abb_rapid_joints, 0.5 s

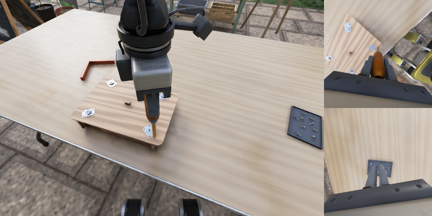R joints 99 84 -89 89 -76 94 -69, 402 -464 191, 8 24 -97, 96 -26 2, 8. L joints 117 20 -96 117 -65 82 14, 303 20 220, 0 0 -100, -99 -17 0, 30. Torso joints 340. Base. Head 0 52. Camera 115 0 446, 62 0 -79, 0 -100 0
T_ROB_R: MoveAbsJ [98.7,84.0,-88.5,88.7,-76.1,94.2,-68.5], vmax, fine, tool0;
T_ROB_R: g_MoveTo 8.4;
T_ROB_L: MoveAbsJ [117.4,20.1,-96.5,117.3,-65.3,81.7,13.7], vmax, fine, tool0;
T_ROB_L: g_MoveTo 30.4;
Set_torso [339.6];
Set_base [0.0,0.0,0.0];
Set_head [0.0,52.0];

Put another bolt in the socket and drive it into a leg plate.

T_ROB_R: MoveAbsJ [94.1,80.7,-92.5,76.9,-88.9,91.7,-79.5], vmax, fine, tool0;
T_ROB_R: g_MoveTo 9.2;
T_ROB_L: MoveAbsJ [117.2,20.1,-96.7,117.5,-65.7,81.4,13.9], vmax, fine, tool0;
T_ROB_L: g_MoveTo 0.4;
Set_torso [343.1];
Set_head [-0.1,52.0];
